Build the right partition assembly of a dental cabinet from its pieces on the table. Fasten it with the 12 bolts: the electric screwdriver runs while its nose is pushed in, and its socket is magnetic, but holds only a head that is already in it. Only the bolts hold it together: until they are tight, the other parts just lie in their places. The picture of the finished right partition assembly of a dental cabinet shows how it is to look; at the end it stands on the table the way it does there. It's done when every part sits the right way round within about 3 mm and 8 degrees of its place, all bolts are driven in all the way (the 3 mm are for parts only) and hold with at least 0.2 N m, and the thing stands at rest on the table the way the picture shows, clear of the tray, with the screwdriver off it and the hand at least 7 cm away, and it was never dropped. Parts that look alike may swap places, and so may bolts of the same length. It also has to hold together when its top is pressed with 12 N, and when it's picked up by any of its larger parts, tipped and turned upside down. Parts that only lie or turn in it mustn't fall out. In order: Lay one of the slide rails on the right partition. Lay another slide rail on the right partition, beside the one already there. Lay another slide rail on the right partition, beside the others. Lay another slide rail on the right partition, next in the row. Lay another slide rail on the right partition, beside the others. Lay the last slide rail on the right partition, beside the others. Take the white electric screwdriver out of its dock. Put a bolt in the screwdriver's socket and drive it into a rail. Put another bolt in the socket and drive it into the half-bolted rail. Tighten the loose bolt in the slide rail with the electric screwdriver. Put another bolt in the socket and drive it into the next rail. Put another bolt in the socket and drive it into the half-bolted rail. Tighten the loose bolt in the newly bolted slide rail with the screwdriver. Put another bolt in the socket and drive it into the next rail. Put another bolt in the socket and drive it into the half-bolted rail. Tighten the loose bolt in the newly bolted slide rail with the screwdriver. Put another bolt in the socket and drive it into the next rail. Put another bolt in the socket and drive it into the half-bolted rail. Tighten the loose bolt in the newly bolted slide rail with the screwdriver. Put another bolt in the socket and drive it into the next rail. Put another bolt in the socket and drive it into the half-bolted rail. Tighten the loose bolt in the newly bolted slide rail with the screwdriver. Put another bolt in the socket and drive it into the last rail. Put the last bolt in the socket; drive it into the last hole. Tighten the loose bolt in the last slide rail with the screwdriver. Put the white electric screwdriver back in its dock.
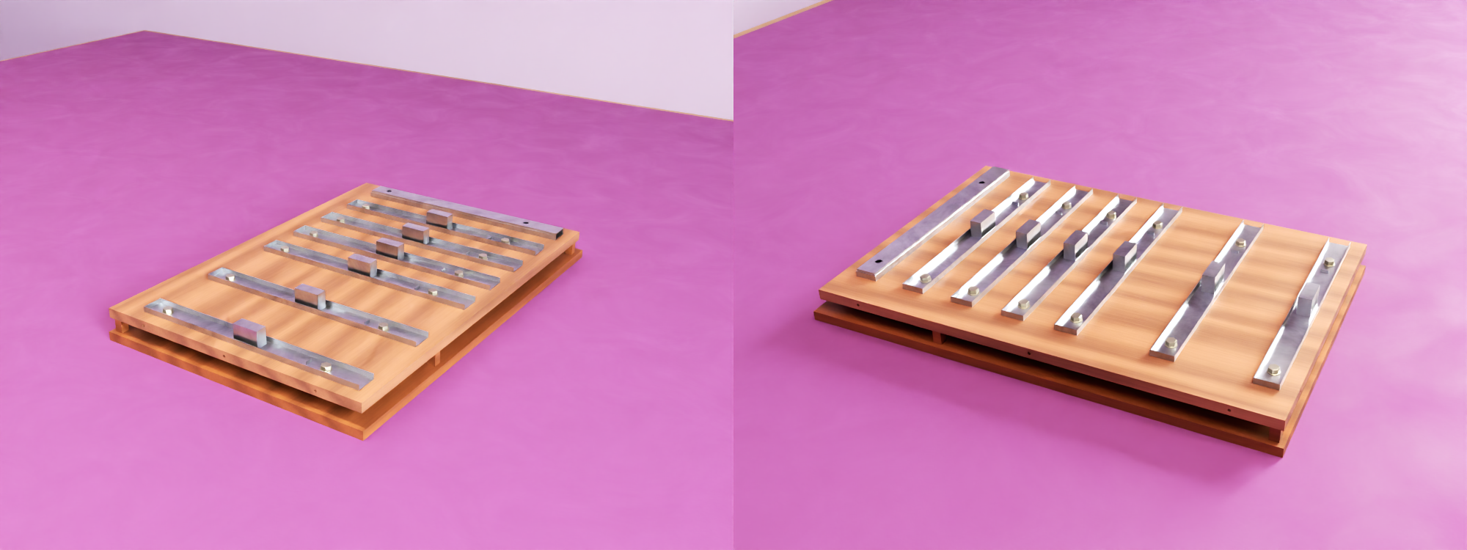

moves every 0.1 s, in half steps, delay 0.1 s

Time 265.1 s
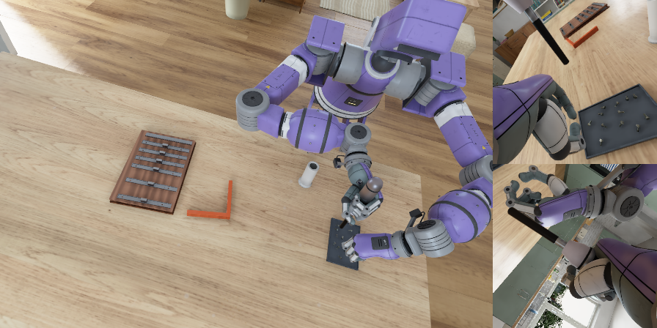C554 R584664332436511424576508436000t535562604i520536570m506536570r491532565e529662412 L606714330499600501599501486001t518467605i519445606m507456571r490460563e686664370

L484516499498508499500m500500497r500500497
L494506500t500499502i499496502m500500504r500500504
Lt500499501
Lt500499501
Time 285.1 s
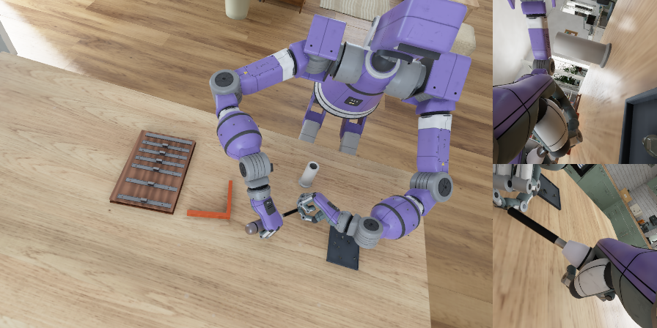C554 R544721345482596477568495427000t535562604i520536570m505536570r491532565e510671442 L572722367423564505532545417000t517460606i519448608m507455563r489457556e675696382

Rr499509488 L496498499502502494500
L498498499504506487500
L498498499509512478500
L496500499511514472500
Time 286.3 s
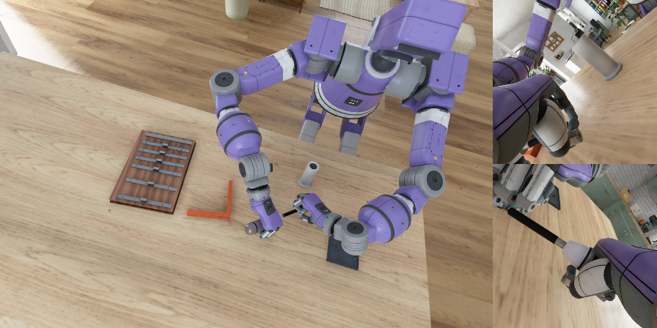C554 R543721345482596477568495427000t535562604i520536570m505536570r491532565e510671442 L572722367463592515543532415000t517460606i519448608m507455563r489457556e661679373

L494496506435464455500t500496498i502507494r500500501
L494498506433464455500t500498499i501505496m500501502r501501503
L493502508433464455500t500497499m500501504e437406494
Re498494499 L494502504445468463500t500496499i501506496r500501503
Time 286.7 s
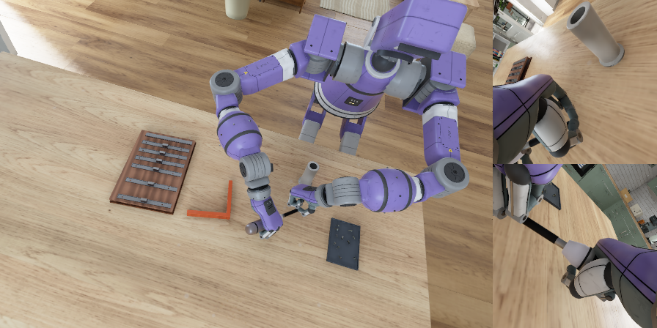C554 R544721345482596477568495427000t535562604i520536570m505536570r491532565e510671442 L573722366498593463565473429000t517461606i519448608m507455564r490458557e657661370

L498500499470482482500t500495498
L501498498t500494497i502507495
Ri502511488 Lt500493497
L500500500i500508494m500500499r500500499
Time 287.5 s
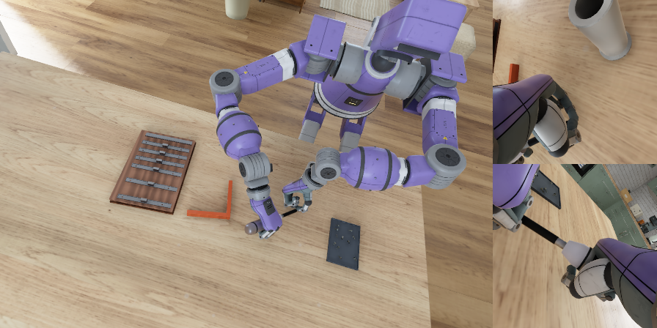C554 R543721345481595477568496427000t535562604i520536570m505536570r491532565e510671442 L573723366514584448567453442000t516459606i520450607m507456566r489458558e653657370

L503502503i501504497m500499498r500499498
L507504504505502504500t502495498
L510506508509504505500i500503498
L514506509518512514500t502496498
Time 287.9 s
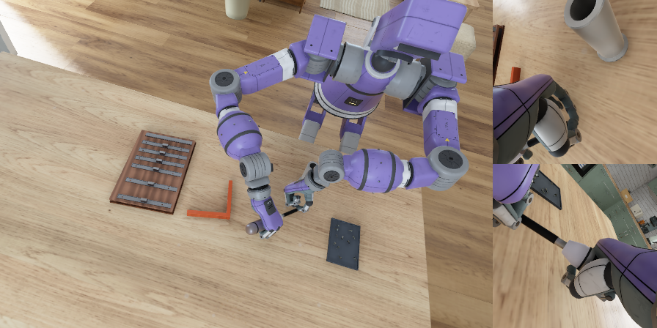C554 R544721345481595477568495427000t535562604i520536570m505536570r491532565e510671442 L574723367510586451567458439000t516459606i520450607m507455563r489457556e656658370

L516508508534524532500t502497499i500502499m500501501r500501501
L517508506543532548500m500501502r500501502
L516508501546534557500m500501503r500501503
L511506499538528550500r500501503
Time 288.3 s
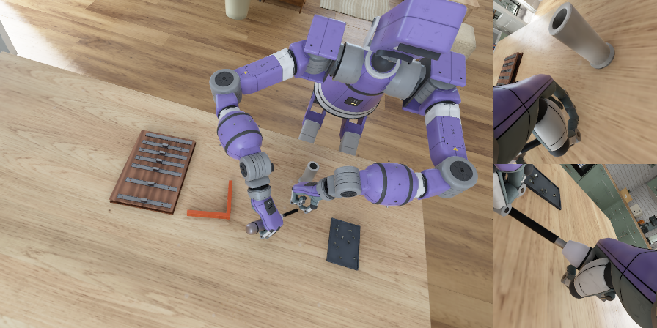C554 R544721345481595477568495427000t535562604i520536570m505536570r491532565e510671442 L576725370479594475561492421000t516458606i520450608m507456565r489458557e673673371

Ri501511489 L505504497520514528500m499500502
Lm499500502r500501502
hold
Lm500500502
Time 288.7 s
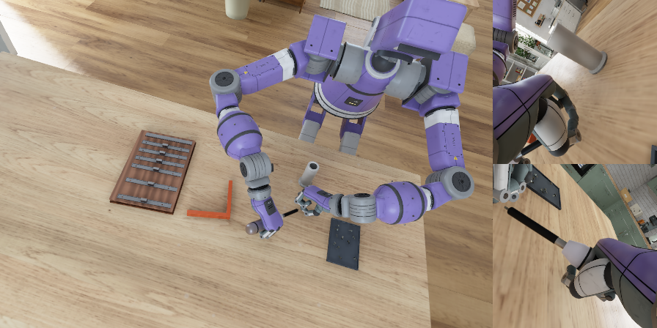C554 R544721345481595477568495427000t535562604i520536570m505536570r491532565e510671442 L576725370461591490552513416000t516458606i520450608m506456568r490459560e675679373

Lr500500501
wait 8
Rr500510488
hold
hold
hold
hold
hold
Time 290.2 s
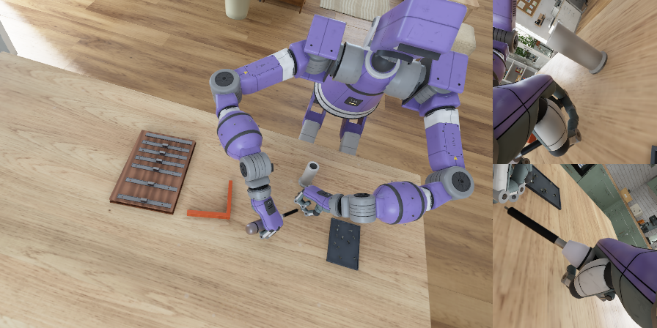C554 R544721345481595477568495427000t535562604i520536570m505536570r491532565e510671442 L576725370461591490552513416000t516458606i520450608m506456569r490459561e675679373

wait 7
Rr499510488
hold
hold
hold
hold
Ri502511488
hold
hold
hold
hold
hold
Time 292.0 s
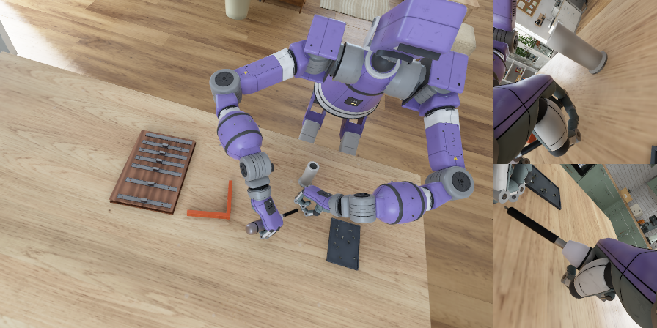C554 R544721345481595477568495427000t535562604i520536570m505536570r491532565e510671442 L576725370461591490552513416000t516458606i520450608m506456569r490459561e675679373

hold
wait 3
L500498500
R498496499 L503492499501504498500
R492492497 L510484495501510496500t502498499i500501499
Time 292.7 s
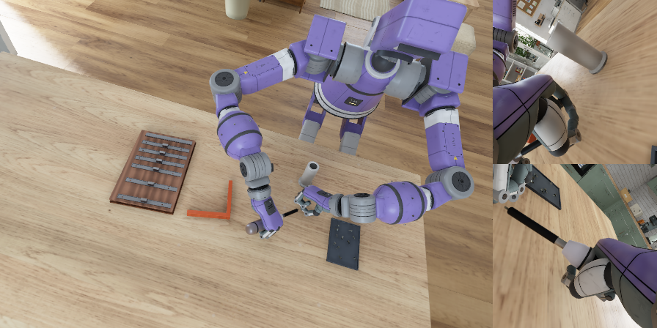C554 R544721345481595477568495427000t535562604i520536570m505536570r491532565e510671442 L577725370461592490552513416000t516458606i520450608m506456569r490459561e675679372

R482486498499502502500 L520472490502518494500t501500499i499499499m500501502r500500502
R469478505497506503500 L530462487503526492500t501504500i499494500m500501504r501501504e489466490
R456468519495510509500 L537460483502534488500t501506500i498492500m500500505r501501505
R447460533494512513500 L543468478501540485500m500500502r500501503
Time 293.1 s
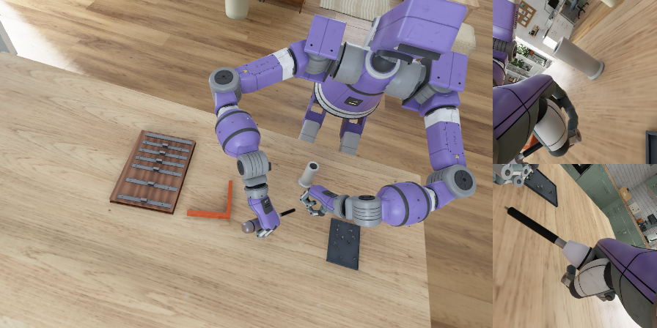C554 R539718345479595476566496425000t535562604i520536570m505536570r491532565e508668445 L582719368464593497539512409000t517460606i519447607m506457572r490459564e673673371

R439456543491516516500 L548478476501544484500m500500502
R437456551490518518500i501511489 L551488475500546481500
R431456557491518520500 L551494475498548480500
R428458558491520520500 L550498476497546482500
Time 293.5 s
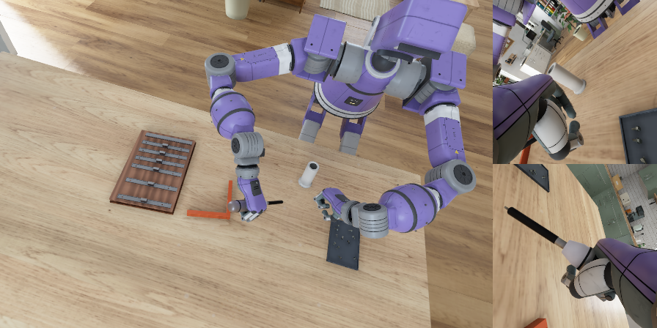C554 R525709355464589473557498418000t535562604i520536570m505536570r491532565e503663459 L592714363476597507509510401000t517464606i518442608m506457574r490460566e664667370

R427462560491522520500 L550500476496546482500
R429464567492522523500 L550506476494548481500e464472501
R431470570494522525500 L549514478491546482500e470468501
R431472568494522525500 L549522480490544484500
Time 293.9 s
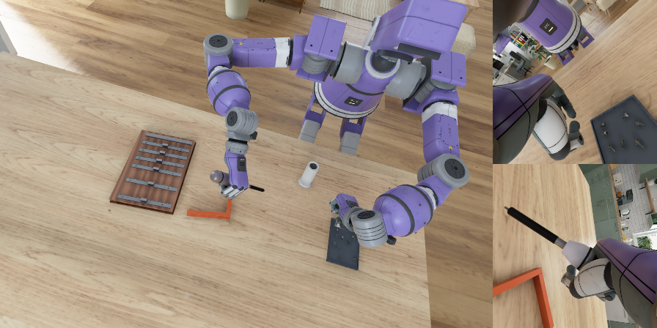C554 R508701369446580474543500410000t535562604i520536570m505536570r491532565e502657475 L604715358491599510476508403000t517464606i518442608m506457574r490460566e657662370

R431472568494524525500r499509489 L544528483492540487500
R435476569496524526500 L533532488493530489500
R438474568498524527500 L521524492496520492500
R440474569499524527500 L511514497497510495500
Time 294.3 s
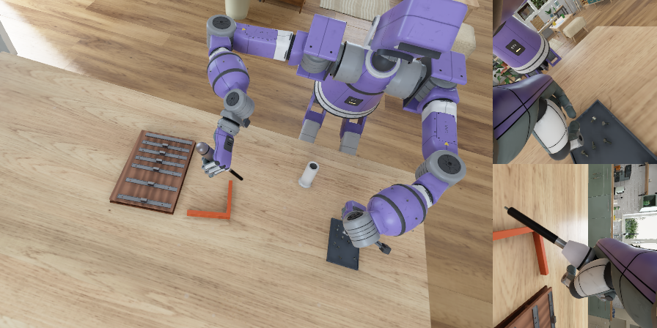C554 R493694384427566482527503404000t535562604i520536570m505536570r491532565e504650489 L612721355501600506452506412000t517464606i518442608m506457574r490460566e655662371

R438472566499526529500e512486542 L504506499
R436474565501528530500 Le501496498
R438476566503528530500 L500500500
R438480566506530534500
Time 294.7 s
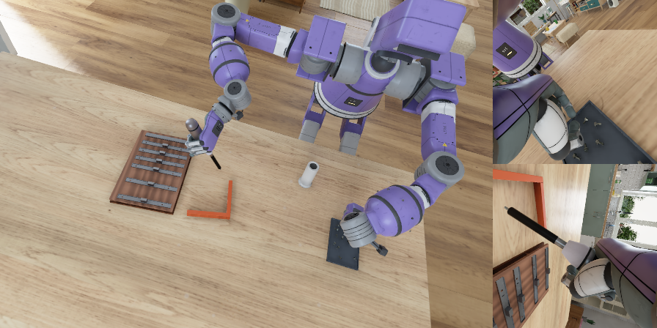C554 R479688399412548497507506400000t535562604i520536570m505536570r491532565e506646497 L613722354503600505450506414000t517464606i518442608m506457574r490460566e655662370

R436486567507532536500
R438490560508530534500
R443500553509528530500
R454506544509524524500
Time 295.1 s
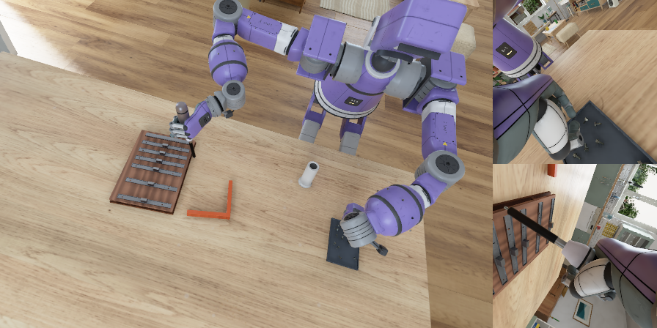C554 R465685413405524519483509402000t535562604i520536570m505536570r491532565e507645498 L613722354503600505450506414000t517464606i518442608m506457574r490460566e655662370

R470506528506516515500
R485504514502508507500
R494500504501504503500r499509488
hold
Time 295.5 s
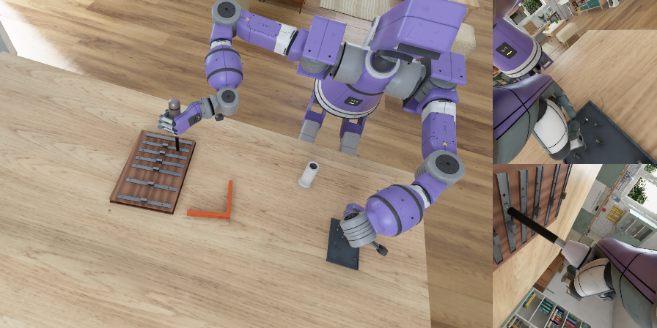C554 R459685419405513529472510405000t535562604i520536570m505536570r491532565e506646497 L613722354503600505450506414000t517464606i518442608m506457574r490460566e655662370

hold
R500500500499500497500
L500500500
hold
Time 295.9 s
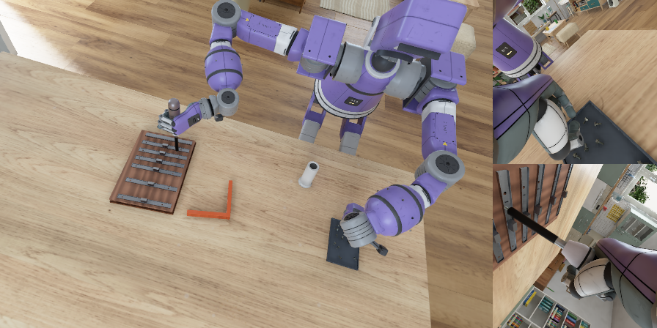C554 R459686419405513529472510405000t535562604i520536570m505536570r491532565e506646496 L613722354503600505450506414000t517464606i518442608m506457574r490460566e655662370

hold
Ri502511488
hold
hold
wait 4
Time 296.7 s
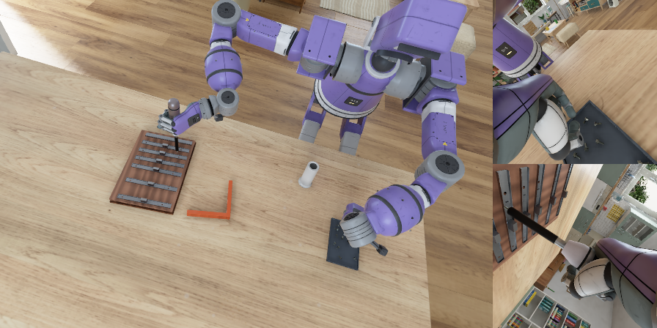C554 R459686419405513529472510405000t535562604i520536570m505535570r491532564e506646496 L613722354503600505450506414000t517464606i518442608m506457574r490460566e655662370

hold
hold
Ri501511488
Rr500510489
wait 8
Ri501511489
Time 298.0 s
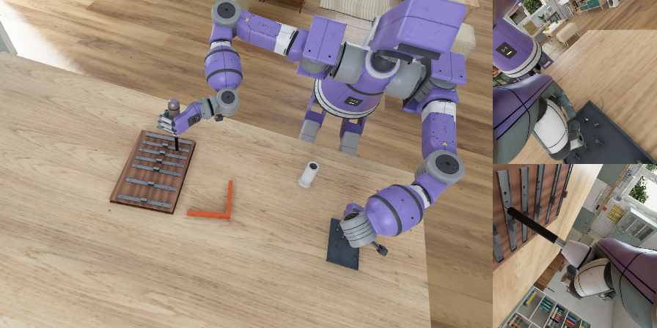C554 R459686419405513529472510405000t535562604i520536570m505536570r491532565e506646496 L613722354503600505450506414000t517464606i518442608m506457574r490460566e655662370

Rr499509488
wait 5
R502498501
R504500506
R508502513
R511504518i502511488
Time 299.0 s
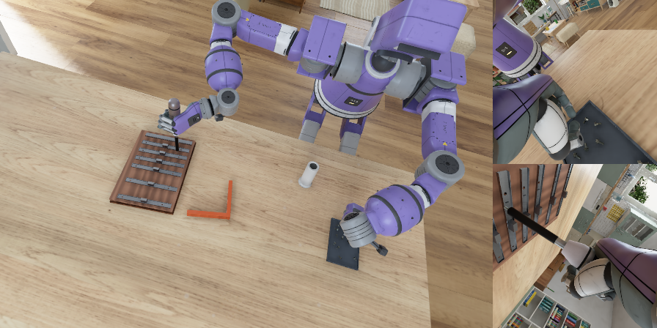C554 R459686420405513529472510405000t535562604i519536570m505536570r491532565e506645497 L613722354503600505450506414000t517464606i518442608m506457574r490460566e655662370

R512502521e507498517
R509504518
R505504510
R503504505
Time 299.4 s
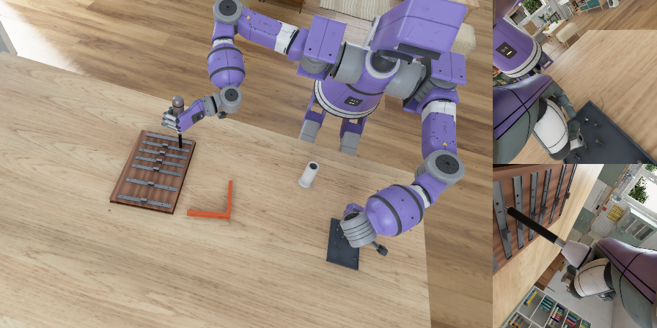C554 R461687423405513529472510405000t535562604i520536570m505535570r491532564e507645500 L613722354503600505450506414000t517464606i518442608m506457574r490460566e655662370

hold
hold
hold
Rr499510489
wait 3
R501500498
R501502498i501511489
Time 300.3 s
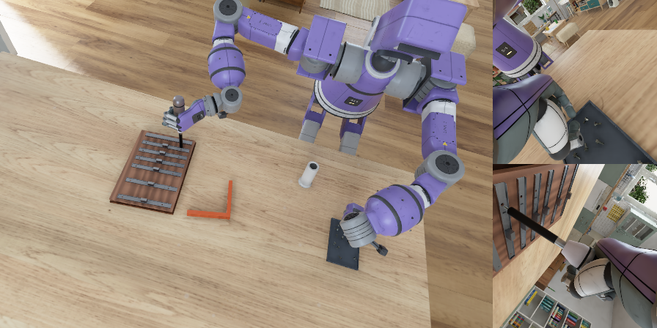C554 R462687424405513529472510405000t535562604i520536570m505536570r491532565e507645500 L613722354503600505450506414000t517464606i518442608m506457574r490460566e655662370

R500504500
R500504500
R500504500
R503504499
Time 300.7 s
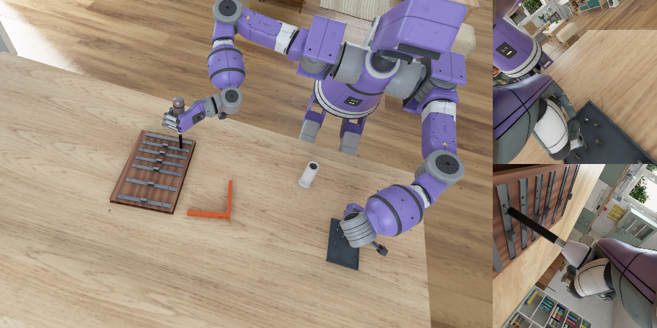C554 R461688424405513529472510405000t535562604i520536570m505535570r491532565e507645499 L613722354503600505450506414000t517464606i518442608m506457574r490460566e655662370

R503504499
R502504501
R500502500
R502502501
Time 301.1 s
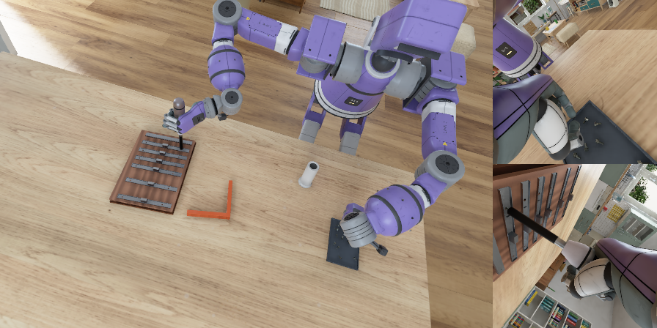C554 R462689424405513529472510405000t535562604i520536570m505535570r491532565e507645499 L613722354503600505450506414000t517464606i518442608m506457574r490460566e655662370

hold
Rr499509488
R501500498
R501502498i502511488
R500502500
R500498500
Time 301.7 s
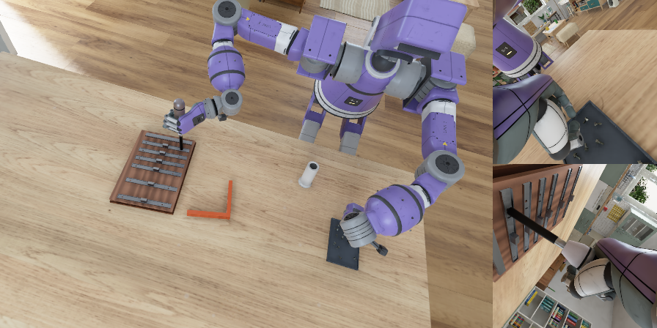C554 R462690424405513529472510405000t535562604i520536570m505535570r491532564e507645499 L613722354503600505450506414000t517464606i518442608m506457574r490460566e655662370

hold
hold
hold
hold
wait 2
